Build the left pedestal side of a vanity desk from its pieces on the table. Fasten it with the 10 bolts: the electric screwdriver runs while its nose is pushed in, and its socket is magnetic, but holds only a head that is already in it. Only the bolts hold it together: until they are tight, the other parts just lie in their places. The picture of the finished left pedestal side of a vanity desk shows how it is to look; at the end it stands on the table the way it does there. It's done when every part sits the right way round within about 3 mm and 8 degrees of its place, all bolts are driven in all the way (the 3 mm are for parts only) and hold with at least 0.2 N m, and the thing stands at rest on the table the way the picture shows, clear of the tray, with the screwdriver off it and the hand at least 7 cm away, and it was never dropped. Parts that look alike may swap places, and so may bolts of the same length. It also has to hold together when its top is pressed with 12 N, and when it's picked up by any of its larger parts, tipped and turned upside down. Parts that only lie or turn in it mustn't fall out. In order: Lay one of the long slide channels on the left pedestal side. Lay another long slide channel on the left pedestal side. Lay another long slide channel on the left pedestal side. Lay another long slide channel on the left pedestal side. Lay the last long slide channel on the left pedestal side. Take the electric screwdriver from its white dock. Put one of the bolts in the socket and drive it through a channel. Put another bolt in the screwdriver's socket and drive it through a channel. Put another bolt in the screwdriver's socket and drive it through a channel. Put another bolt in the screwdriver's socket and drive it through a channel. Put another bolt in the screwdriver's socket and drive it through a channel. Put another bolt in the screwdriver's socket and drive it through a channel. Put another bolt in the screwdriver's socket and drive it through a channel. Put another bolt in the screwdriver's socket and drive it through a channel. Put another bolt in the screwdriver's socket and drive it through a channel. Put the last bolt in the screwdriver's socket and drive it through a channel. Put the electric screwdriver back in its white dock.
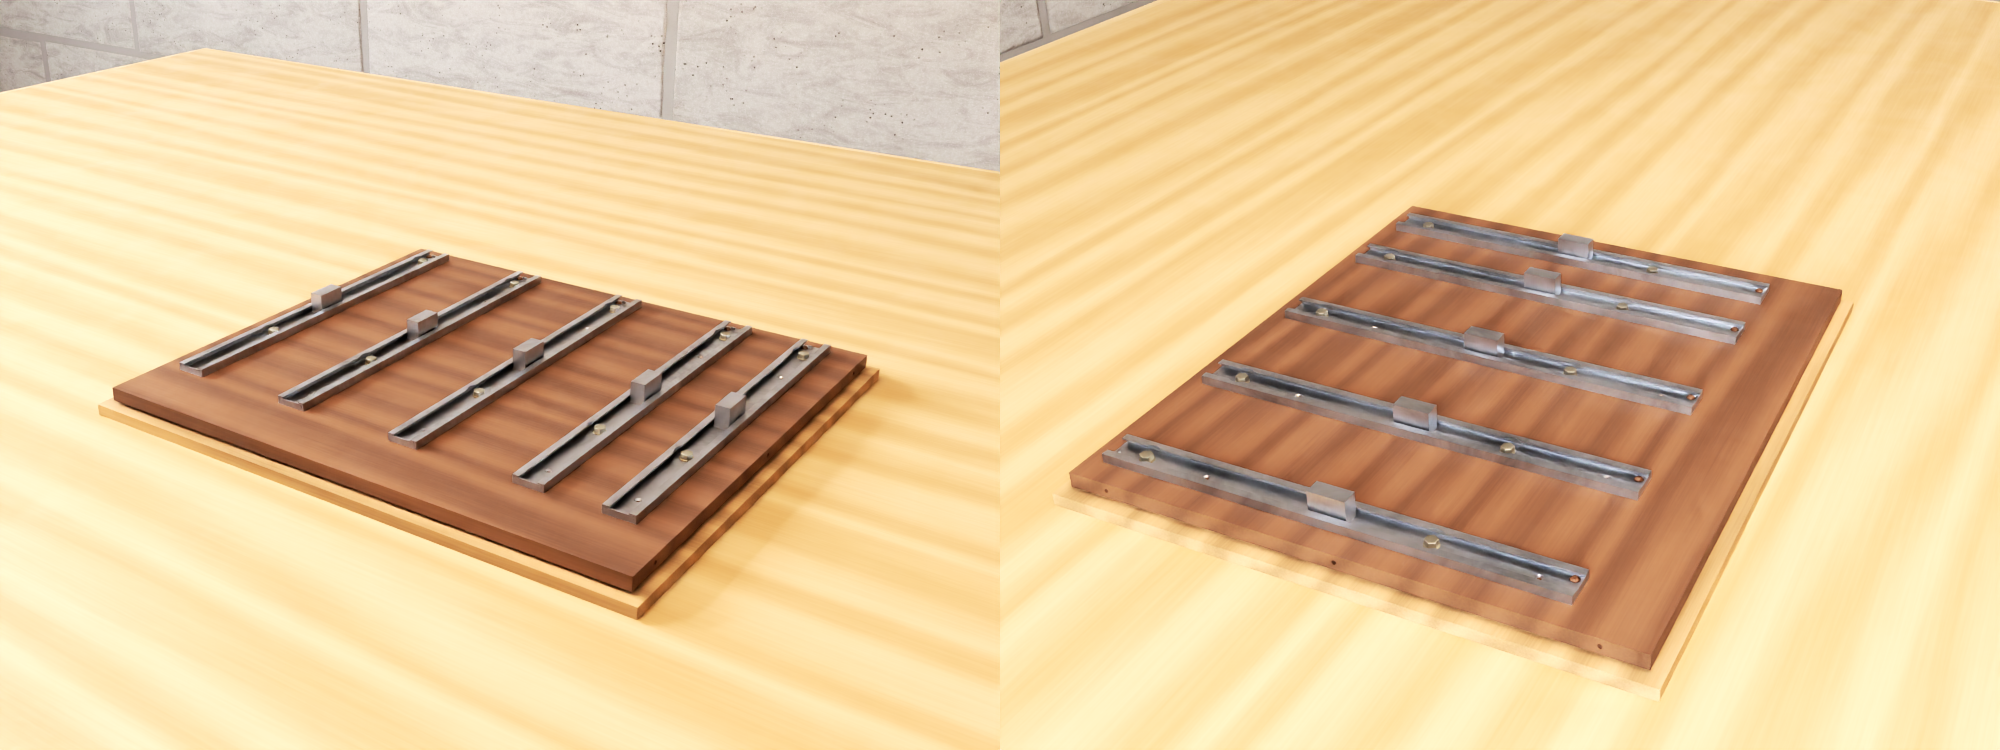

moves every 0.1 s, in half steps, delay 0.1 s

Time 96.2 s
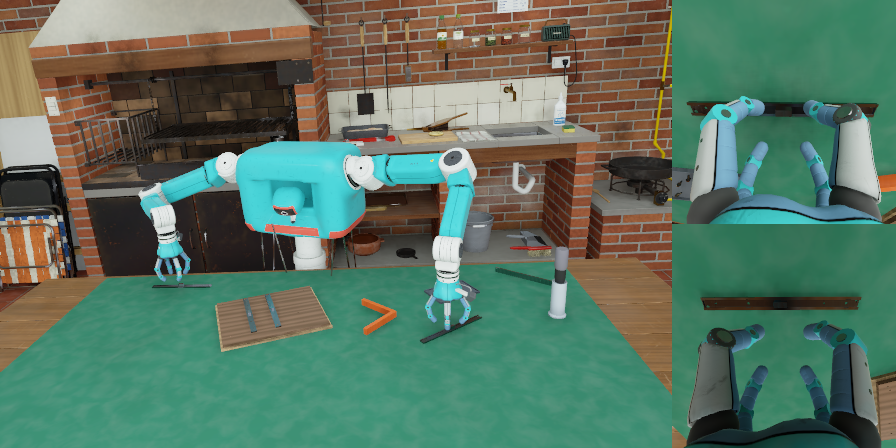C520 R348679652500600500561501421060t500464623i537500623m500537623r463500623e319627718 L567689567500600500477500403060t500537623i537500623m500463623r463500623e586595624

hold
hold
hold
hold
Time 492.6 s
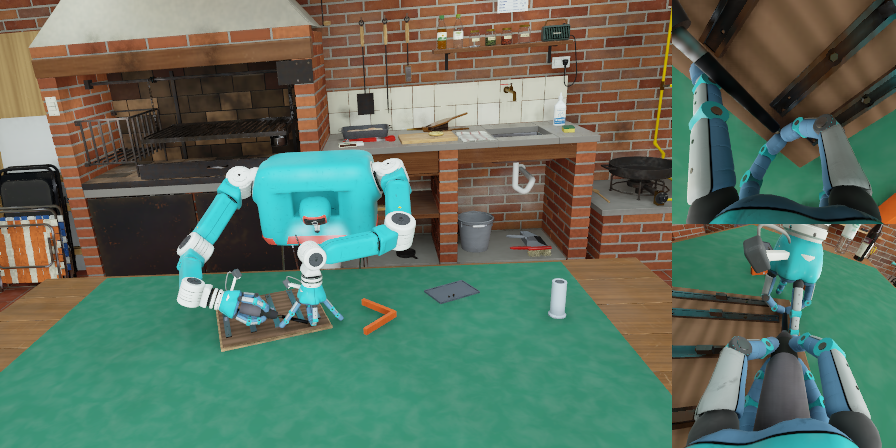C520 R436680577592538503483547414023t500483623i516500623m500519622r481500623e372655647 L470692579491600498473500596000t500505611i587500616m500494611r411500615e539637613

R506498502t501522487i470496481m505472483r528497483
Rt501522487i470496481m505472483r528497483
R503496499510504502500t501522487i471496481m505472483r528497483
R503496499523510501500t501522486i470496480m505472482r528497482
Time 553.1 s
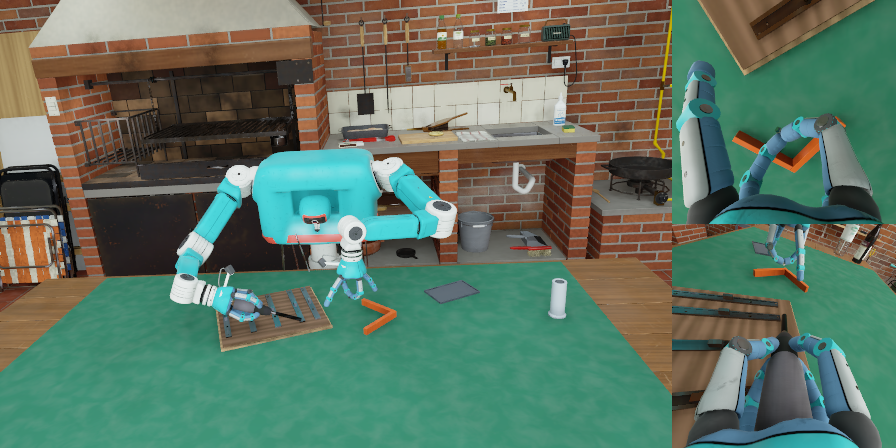C520 R432677578592538503484547413023t500483623i516500623m500519622r482500623e372655648 L500678588494600499444498583000t500506611i587500616m500494611r413500616e568631615

R502498501t501522486i470498479m505471481r527499483 L408512470495534502500
Rt501522486i470498479m505471481r527499483 L423520477497524503500
R501496503t501522486i470498479m505471481r527499483 L442528482497514501500
Rt501522486i470498479m505471481r527499483 L456534490497508501500
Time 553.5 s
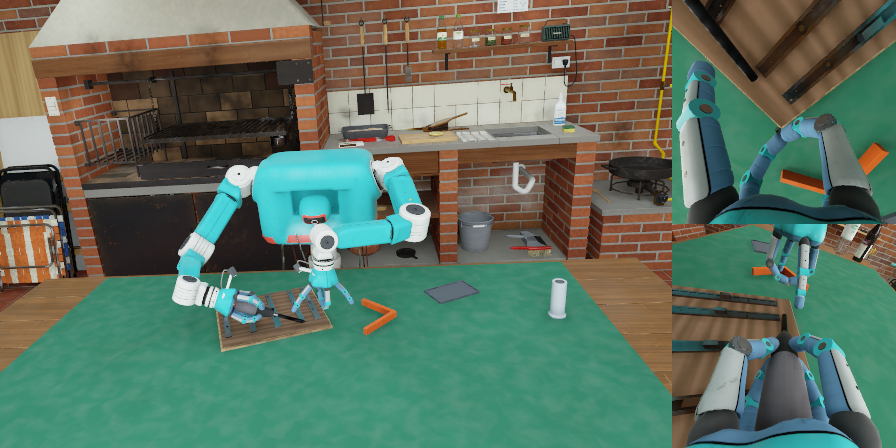C520 R433678577592539503483547413023t500483623i516500623m500519622r482500623e373655648 L477682581492600498470500596000t500505611i587500616m500494611r413500616e548631611

Rt501522486i470498479m505471481r527499483 L467534497
Rt501522486i470498479m505471481r527499483 L479526498
Rt501522486i470498479m505471481r527499483 L490518498
Rt501522486i470498479m505471481r527499483 L496514500
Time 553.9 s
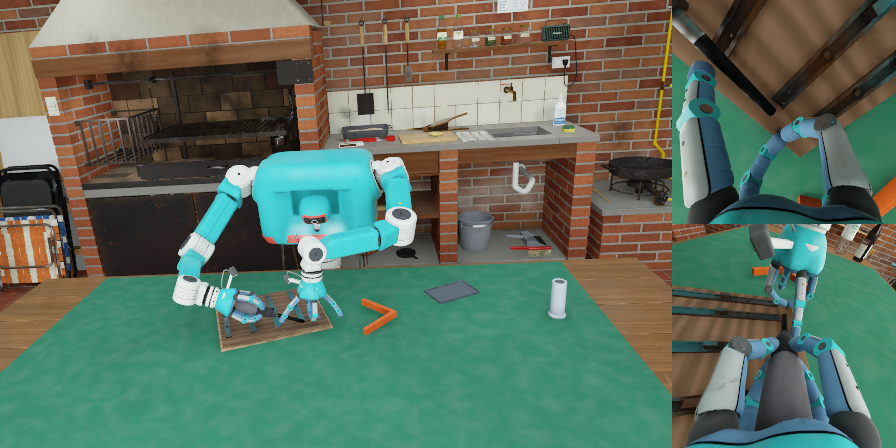C520 R433678577592539503483547413023t500483623i516500623m500519622r482500623e373655648 L470689579491600497474500597000t500505611i587500616m500494611r413500616e540634612

Rt501522486i470498479m505471481r528499483 L497512501
Rt501522486i470498479m505471481r528499483 L501506503
Rt501522486i470498479m505471481r528499483 L504502502
Rt501522486i470498479m505471481r528499483 L502500501
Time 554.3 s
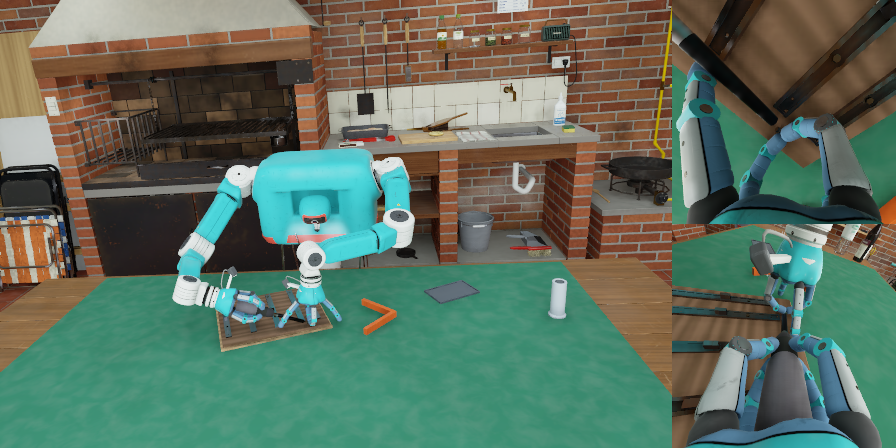C520 R433678577592539503483547413023t500483623i516500623m500519622r482500623e373655648 L469692578491600497474500597000t500505611i587500616m500494611r413500616e539635613

Rt501522486i470498479m505471481r528499483
Rt501522486i470498479m505471481r528499483
Rt501522486i470498479m505471481r528499483
Rt501522486i470498479m505471481r528499483
Rt501522486i470498479m505471481r528499483
Rt501522487i470498479m505471481r528499483
Rt501522487i470498479m505471481r528499483
Rt501522487i470498479m505471481r528499483
Rt501522486i470498479m505471481r528499483
Rt501522486i470498479m505471481r528499483
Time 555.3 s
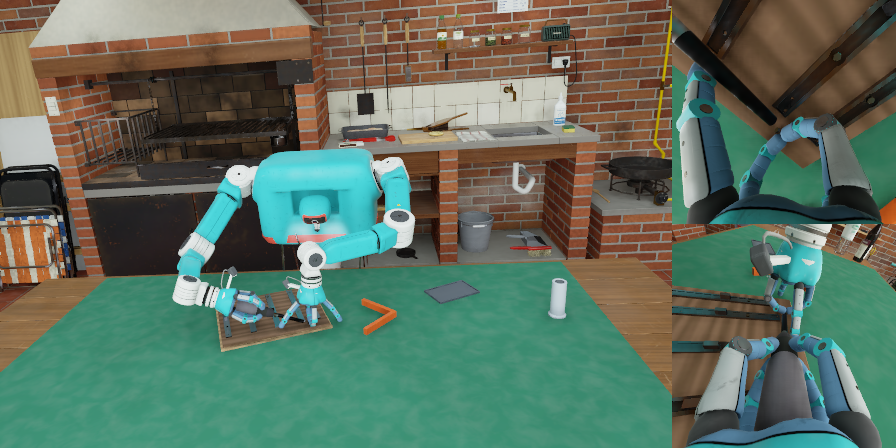C520 R433678577592539503483547413023t500483623i516500623m500519622r482500623e373655648 L469693578491600497474500596000t500505611i587500616m500494611r413500616e539635613

Rt501522486i470498479m505471481r528499483
Rt501522486i470498479m505471481r528499483
Rt501522487i470498479m505471481r528499483
Rt501522487i470498479m505471481r528499483
Rt501522487i470498479m505471481r528499483
Rt501522487i470498479m505471481r528499483
Rt501522486i470498479m505471481r528499483
Rt501522486i470498479m505471481r528499483
Rt501522486i470498479m505471481r528499483
Rt501522486i470498479m505471481r528499483
R504500500t501522487i470498479m505471481r528499483
R509502499t501522487i470498479m505471481r528499483
R511502500t501522487i470498479m505471481r528499483
R508502501t501522487i470498479m505471481r528499483
